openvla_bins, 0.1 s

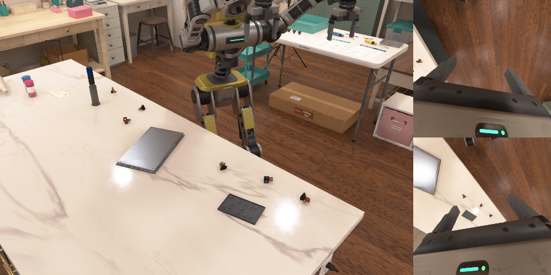R 212 -393 1392, 0 84 55, 93 -20 30, 110. L 595 -450 1575, 0 84 54, 93 -20 31, 110. Base. Camera 1683, 0 -84 -54

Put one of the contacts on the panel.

124 129 127 129 129 129 255 125 130 124 127 129 129 255 130 128 124
